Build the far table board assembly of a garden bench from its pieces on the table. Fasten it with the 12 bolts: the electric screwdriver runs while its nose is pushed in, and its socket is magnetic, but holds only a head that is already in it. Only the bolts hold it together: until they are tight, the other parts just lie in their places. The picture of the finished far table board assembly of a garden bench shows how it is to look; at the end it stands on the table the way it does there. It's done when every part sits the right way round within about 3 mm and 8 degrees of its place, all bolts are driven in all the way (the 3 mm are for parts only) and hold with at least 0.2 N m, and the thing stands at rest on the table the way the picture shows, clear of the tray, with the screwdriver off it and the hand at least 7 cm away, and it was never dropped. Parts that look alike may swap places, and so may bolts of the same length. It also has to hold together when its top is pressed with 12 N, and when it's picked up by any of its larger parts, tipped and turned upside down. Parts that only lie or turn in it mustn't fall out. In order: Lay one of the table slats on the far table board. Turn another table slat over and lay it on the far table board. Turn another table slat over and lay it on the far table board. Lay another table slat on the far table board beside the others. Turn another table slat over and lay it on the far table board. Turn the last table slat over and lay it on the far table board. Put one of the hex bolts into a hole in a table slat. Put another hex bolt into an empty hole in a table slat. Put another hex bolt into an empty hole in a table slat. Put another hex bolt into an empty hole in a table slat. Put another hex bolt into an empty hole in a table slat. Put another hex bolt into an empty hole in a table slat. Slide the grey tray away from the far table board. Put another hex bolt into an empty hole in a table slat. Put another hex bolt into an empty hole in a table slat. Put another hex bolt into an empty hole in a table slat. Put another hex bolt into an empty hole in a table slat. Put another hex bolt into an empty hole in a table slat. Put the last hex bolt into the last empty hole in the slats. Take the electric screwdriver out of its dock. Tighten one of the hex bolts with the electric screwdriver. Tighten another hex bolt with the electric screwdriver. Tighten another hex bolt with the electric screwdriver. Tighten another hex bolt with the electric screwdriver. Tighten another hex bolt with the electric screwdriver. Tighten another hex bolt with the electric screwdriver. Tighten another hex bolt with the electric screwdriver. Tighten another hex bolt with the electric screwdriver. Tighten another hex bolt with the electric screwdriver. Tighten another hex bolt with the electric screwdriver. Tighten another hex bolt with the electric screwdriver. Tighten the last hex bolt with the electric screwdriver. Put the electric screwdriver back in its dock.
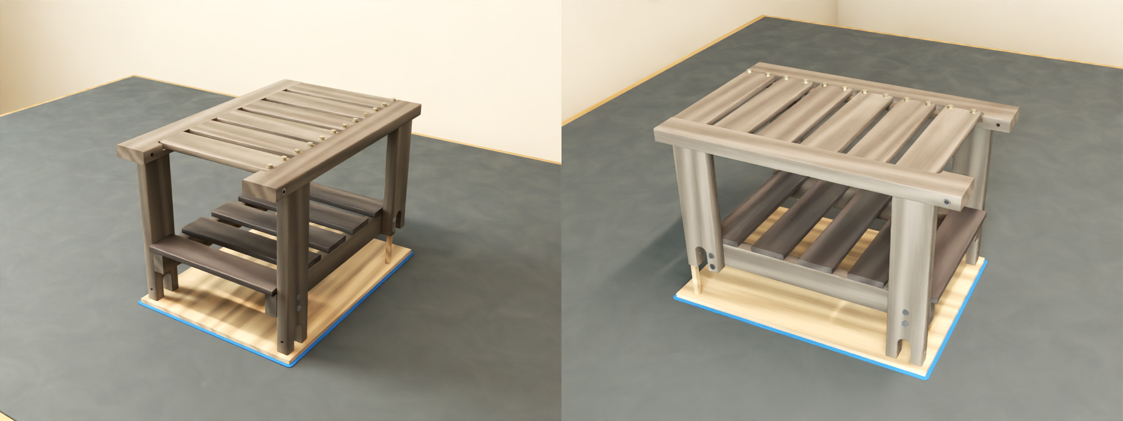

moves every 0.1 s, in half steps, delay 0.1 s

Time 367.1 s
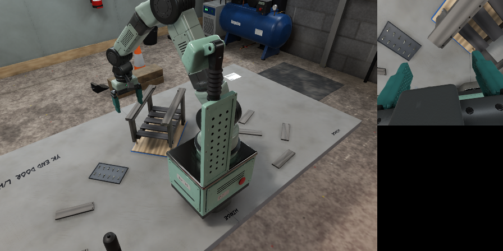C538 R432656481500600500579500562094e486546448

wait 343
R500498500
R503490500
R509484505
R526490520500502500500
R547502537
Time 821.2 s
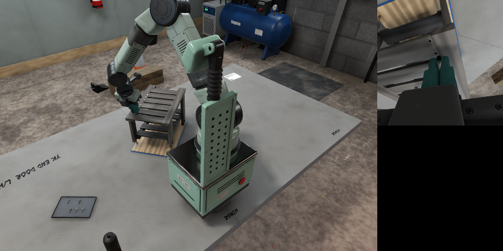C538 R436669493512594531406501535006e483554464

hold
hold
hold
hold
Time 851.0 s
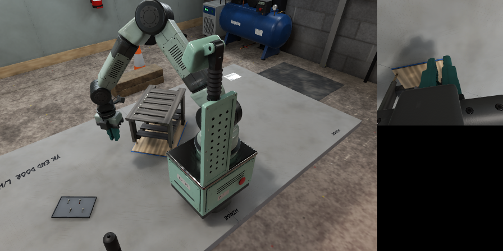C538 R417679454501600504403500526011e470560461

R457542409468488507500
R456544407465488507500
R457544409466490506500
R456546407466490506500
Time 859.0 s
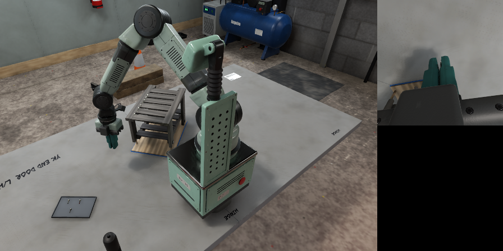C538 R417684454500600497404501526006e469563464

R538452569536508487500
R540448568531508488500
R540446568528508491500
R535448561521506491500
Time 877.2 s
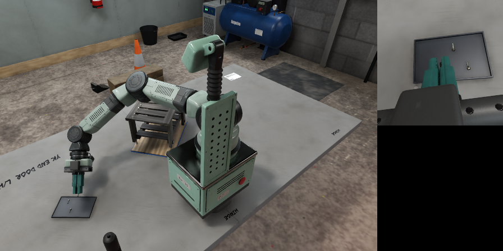C538 R385708412503564423400500496006e449629482

R522436564517530499500
R521446560518532497500
R520456558518534497500
R520462558519532495500
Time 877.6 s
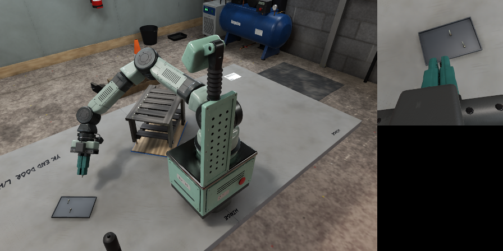C538 R390695425489573432401500516006e460608490

R520466558518532494500
R520468558517532492500
R521470562517534492500
R522472561518532491500
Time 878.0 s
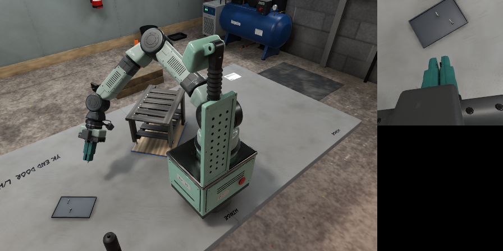C538 R394688437477581446408501539006e468590489

R522472561517532489500
R525472564517532489500
R529472564516534488500
R528474559515532486500
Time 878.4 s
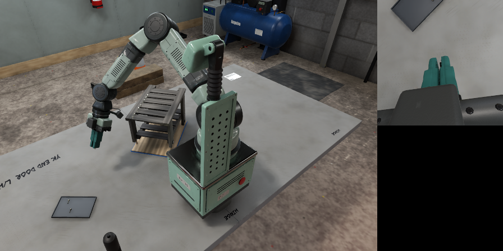C538 R399682450472589463420500560006e474574482

R525472559515532486500
R525474559513532487500
R528474562512534486500
R530476565512534483500
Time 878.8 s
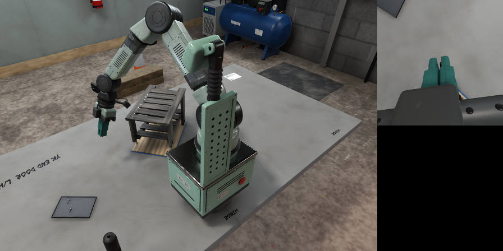C538 R404676463474594478436500577006e477563474

R529480564509532483500
R529482564509532483500
R530482565509534483500
R532480564508534481500
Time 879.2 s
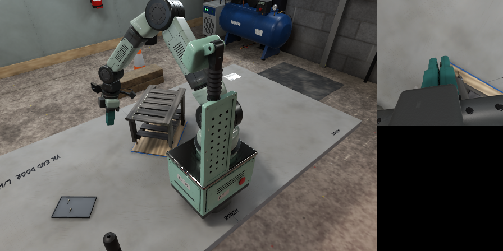C538 R411672476481598490457501590006e479558467

R532480561505532481500
R532478561505532481500
R534480560505532481500
R532482561504532482500
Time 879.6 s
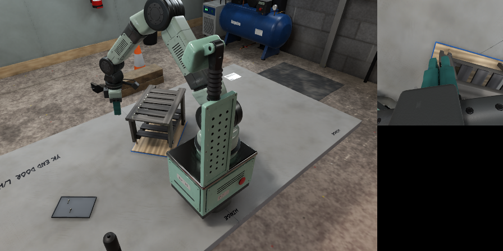C538 R417667489493600498480501598006e478557464

R532484561501532482500
R533484563500534480500
R533486563500534480500
R533490563500534480500
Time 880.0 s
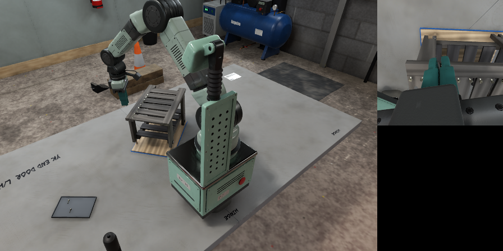C538 R424663502506600499503501600006e477559466

R533492563498532481500
R534492567495532481500
R538490575495534481500
R540492578495532484500
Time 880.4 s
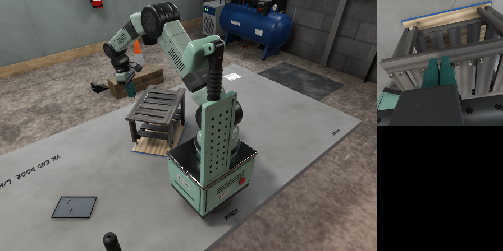C538 R431661515520598494527500596006e474565472

R542502577495526486500
R541512572495518491500
R530518555498510494500
R518522539499504496500
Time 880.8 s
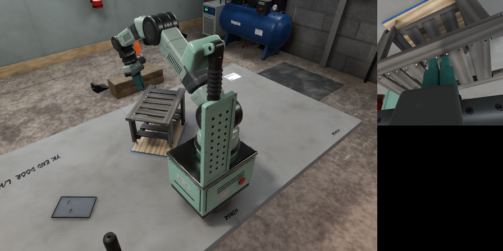C538 R439661531527595486545500589006e473575482

R511524524500502497500
R507520512
R504512505
hold
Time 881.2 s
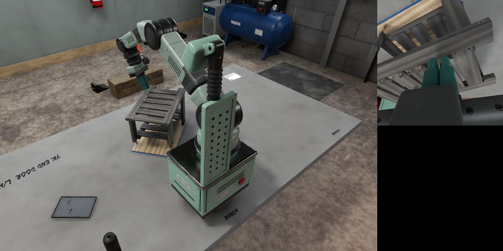C538 R442665537529595485547499588006e472580486

hold
hold
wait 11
R502500499
R504504499
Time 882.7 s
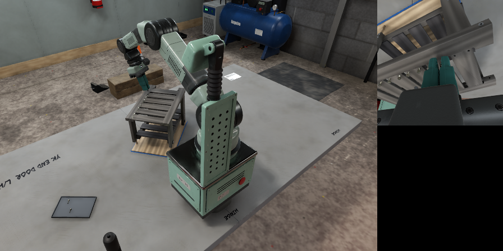C538 R442666537529595485547499588006e472580486

R508506497
R510506497
R508506497
R506508498
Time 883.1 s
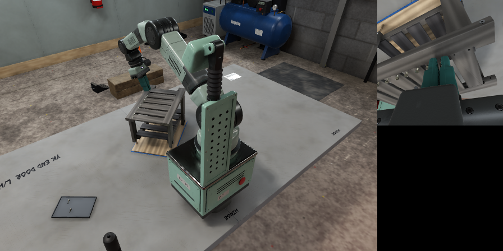C538 R444667536529595485547499588006e473579486

R502508499
R501506502
R500506500
R500506500
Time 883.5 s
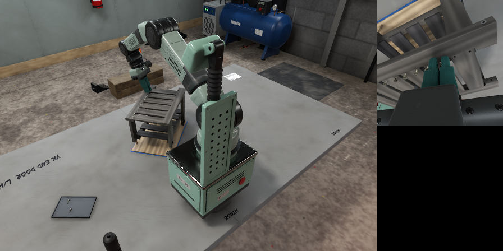C538 R444669536529595485547499588006e473579486

hold
hold
hold
hold
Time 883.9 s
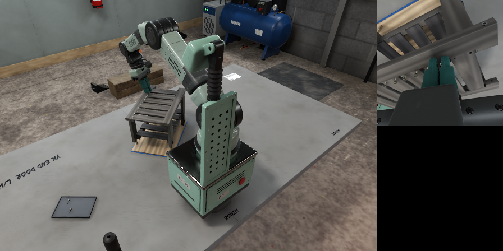C538 R444669536529595485547499588006e473580486

hold
hold
hold
hold
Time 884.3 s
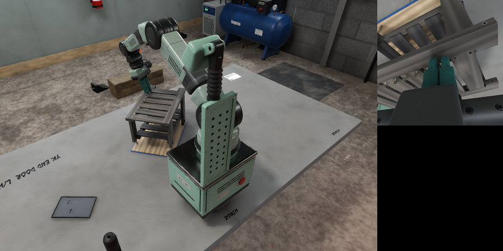C538 R444669536529595485547499588006e473580486

hold
hold
hold
hold
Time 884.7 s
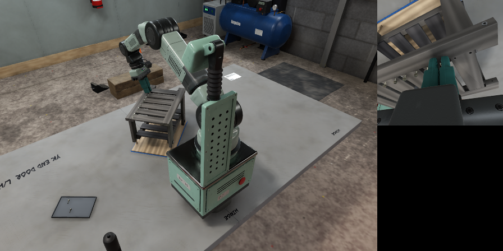C538 R444669536529595485547499588006e473580486

hold
hold
hold
hold
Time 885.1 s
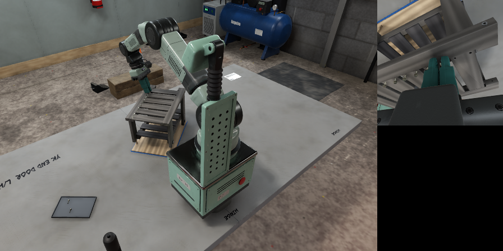C538 R444669536529595485547499588006e473580486

hold
hold
hold
hold
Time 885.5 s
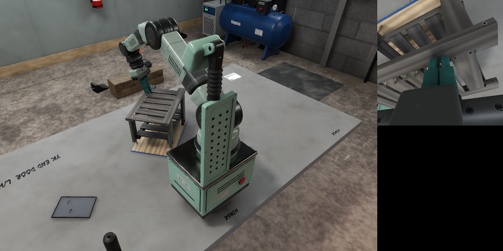C538 R444669536529595485547499588006e473580486

hold
hold
hold
hold
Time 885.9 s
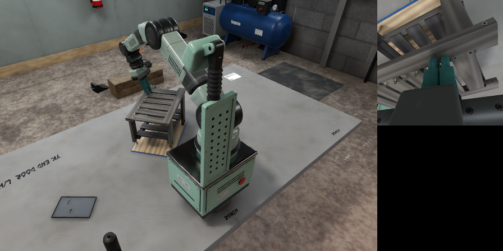C538 R444669536529595485547499588006e473580486

hold
hold
hold
hold
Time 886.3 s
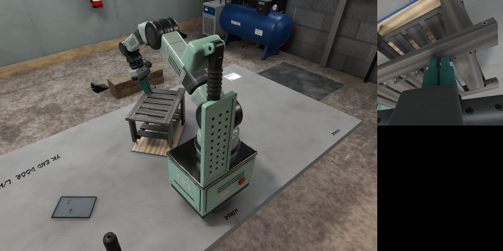C538 R444669536529595485547499588006e473580486

hold
hold
hold
hold
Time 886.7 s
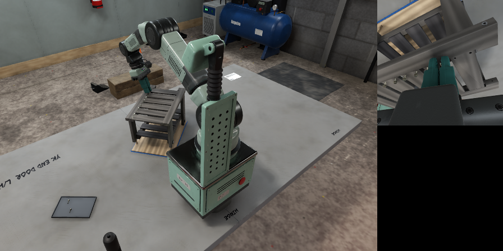C538 R444669536529595485547499588006e473580486

hold
hold
R500500500500500500514
R500500500500500500505
